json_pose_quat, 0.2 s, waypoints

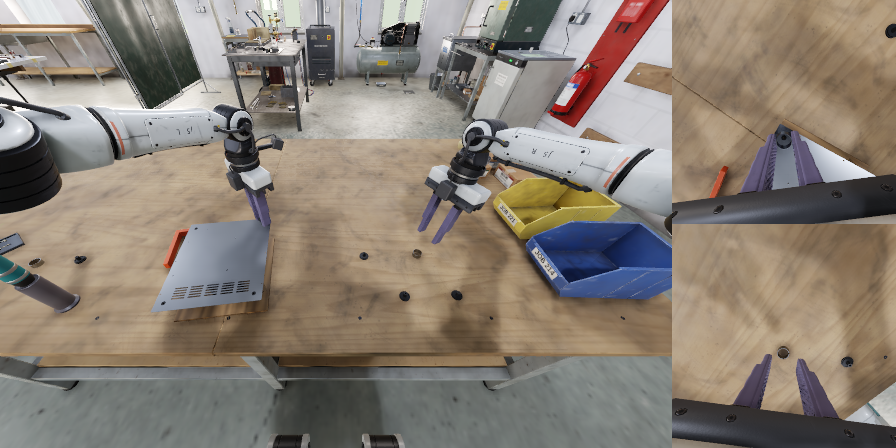R 560 -253 87, -9 15 -98, -87 -50 0, 40. L 606 205 99, 0 0 -100, -71 -71 0, 25. Base. Head 0 45. Camera 151 0 531, 71 0 -71, 0 -100 0
{"right": {"position": [0.560, -0.253, 0.087], "rotation": [0.042, -0.863, 0.498, 0.077], "gripper": 0.040}, "left": {"position": [0.606, 0.205, 0.099], "rotation": [0.001, -0.924, 0.383, 0.001], "gripper": 0.025}, "base": [0.000, 0.000, 0.000], "head": [0.000, 0.787]}

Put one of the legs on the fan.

{"left": {"position": [0.606, 0.206, 0.096], "gripper": 0.000}}
